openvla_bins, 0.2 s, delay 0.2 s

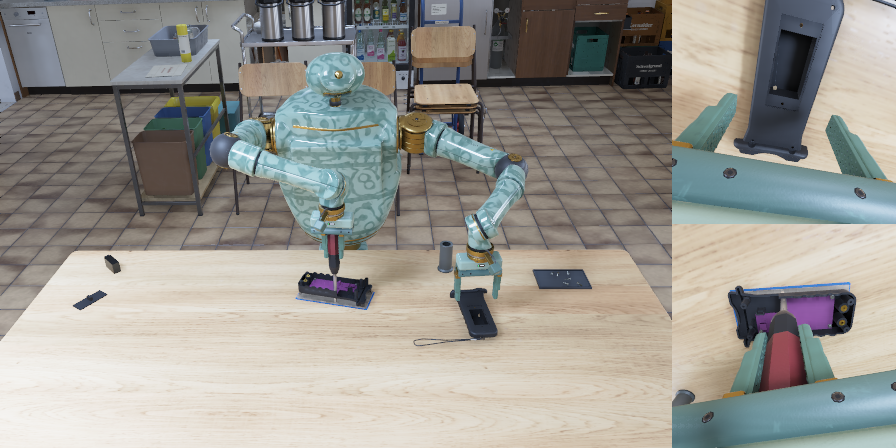R -6 80 1744, 3 86 50, -99 -4 14, 30. L 375 188 1706, 4 88 48, -100 5 -1, 90. Base. Camera 1078, -4 -87 -48

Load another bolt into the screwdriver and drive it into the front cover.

128 128 128 128 128 128 0 128 128 128 128 128 128 208 128 128 128
